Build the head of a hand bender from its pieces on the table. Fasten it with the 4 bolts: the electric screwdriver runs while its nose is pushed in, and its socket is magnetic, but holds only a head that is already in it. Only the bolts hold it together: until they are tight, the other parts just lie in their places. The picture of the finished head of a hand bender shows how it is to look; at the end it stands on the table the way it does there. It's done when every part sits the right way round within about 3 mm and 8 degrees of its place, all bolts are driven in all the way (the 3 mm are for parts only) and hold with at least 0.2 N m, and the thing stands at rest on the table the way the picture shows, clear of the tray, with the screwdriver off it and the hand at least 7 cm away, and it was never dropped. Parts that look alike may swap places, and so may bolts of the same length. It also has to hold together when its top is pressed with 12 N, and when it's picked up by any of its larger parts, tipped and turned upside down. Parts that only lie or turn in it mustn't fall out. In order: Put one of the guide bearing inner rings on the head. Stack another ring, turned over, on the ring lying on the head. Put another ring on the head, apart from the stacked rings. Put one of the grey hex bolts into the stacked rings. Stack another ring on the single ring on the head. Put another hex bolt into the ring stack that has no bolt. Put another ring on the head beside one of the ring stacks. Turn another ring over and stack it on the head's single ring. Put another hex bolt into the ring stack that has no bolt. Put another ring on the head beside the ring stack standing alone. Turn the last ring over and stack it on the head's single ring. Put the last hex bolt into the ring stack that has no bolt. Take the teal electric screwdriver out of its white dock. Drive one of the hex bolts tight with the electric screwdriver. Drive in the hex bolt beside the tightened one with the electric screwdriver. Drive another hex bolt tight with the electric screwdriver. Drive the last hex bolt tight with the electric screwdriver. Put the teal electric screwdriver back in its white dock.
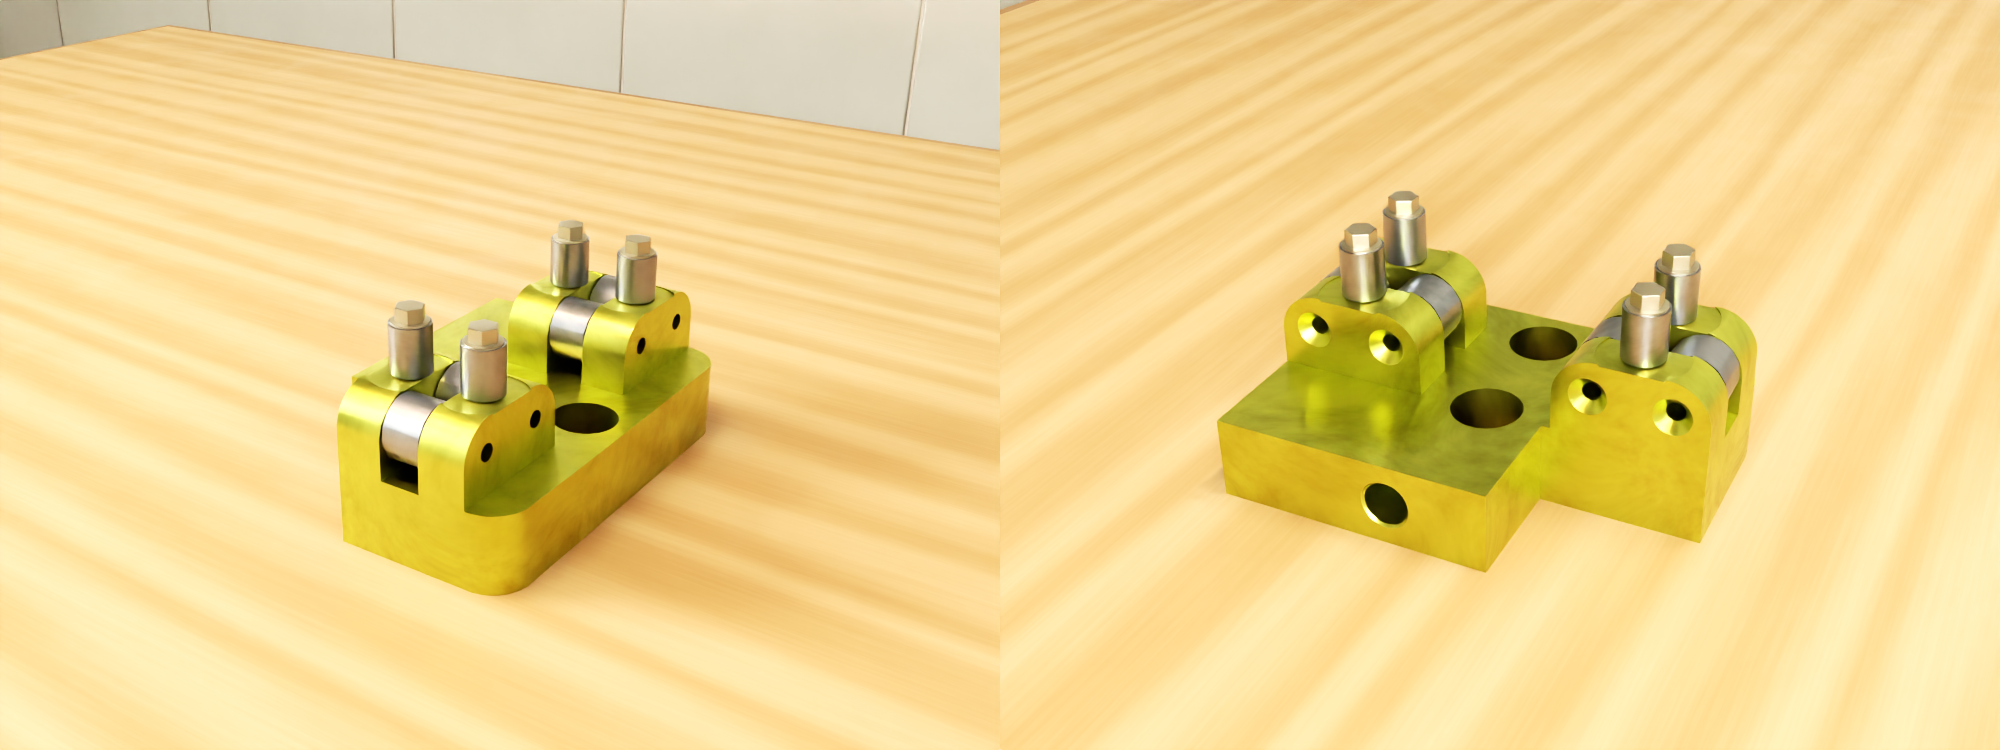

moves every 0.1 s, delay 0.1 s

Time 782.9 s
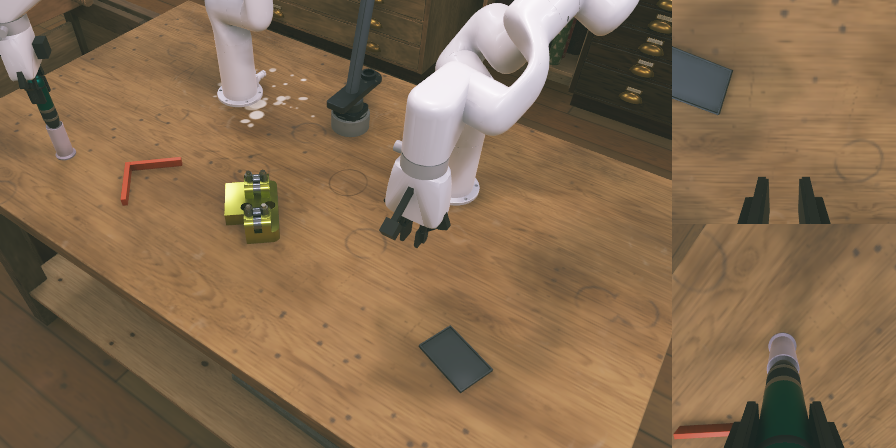C546 R336697536501600502488498599035e422604589 L538698428500600500417500556021e609611505

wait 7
R500501500500500500521
hold
hold
hold
hold
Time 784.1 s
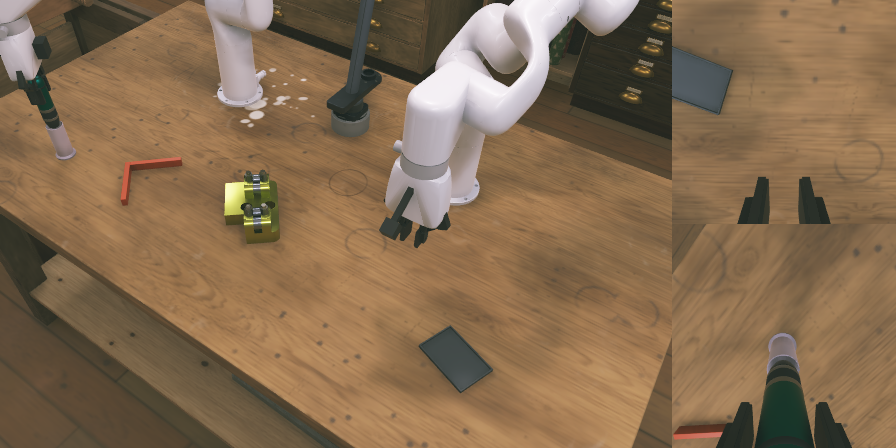C546 R336698536501600502488498599048e422604589 L538698428500600500417500556021e609611505

hold
R500496500
R499490500
R499479499
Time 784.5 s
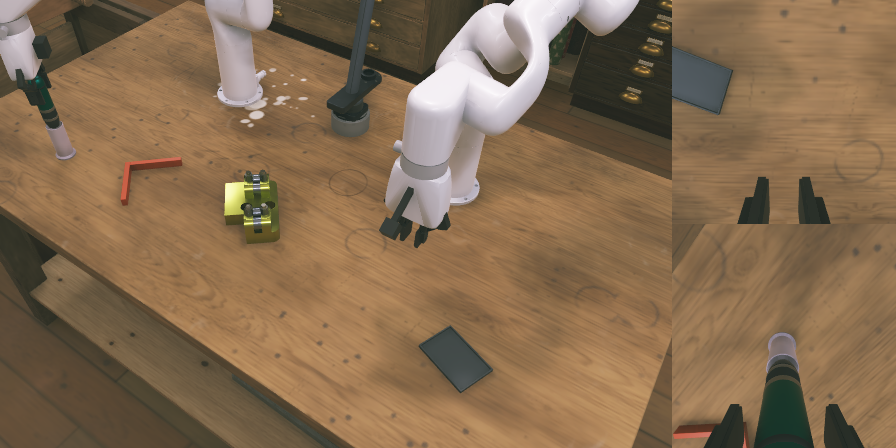C546 R336697536501600502488498599056e422604589 L538698428500600500417500556021e609611505

R500468500
R499462499
R498463499
R499472500
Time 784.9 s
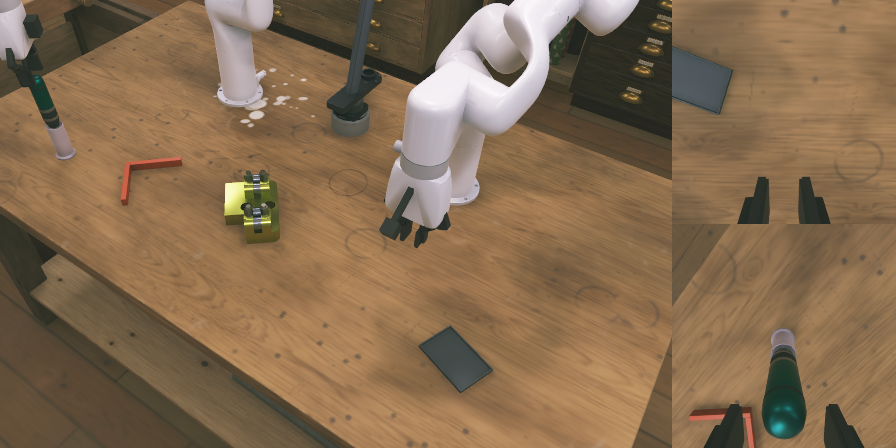C546 R336683535500600502488499599056e424603591 L538698428500600500417500556021e609611505

R500480501
R501490501
hold
hold
